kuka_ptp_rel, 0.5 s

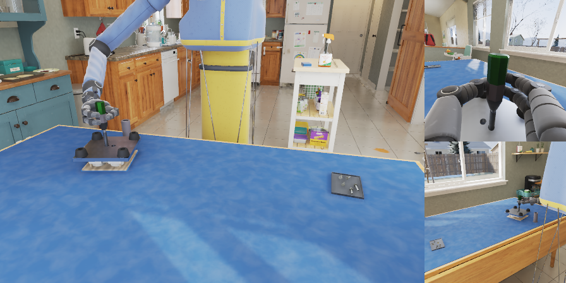R joints 11 54 -41 98 2 20 135, 784 -259 179, 70 71 -4, 71 -70 2, 17, tips 0 -20 175, 15 19 176, -15 19 176. Torso joints 866. Base. Camera 1712 441 522, -89 -26 -38, -28 96 0

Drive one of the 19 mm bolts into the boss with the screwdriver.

PTP_REL {A1 -0.03, A2 -0.04, A3 0.02, A4 -0.15, A5 0.02, A6 0.17, A7 -0.02}
GRIP(0.0)
SET_thumb({thumb_x 0.0, thumb_y -0.9, thumb_z 3.0})
SET_index({index_x 0.0, index_y 0.4, index_z 2.0})
SET_middle({middle_x 0.0, middle_y -3.7, middle_z -0.3})
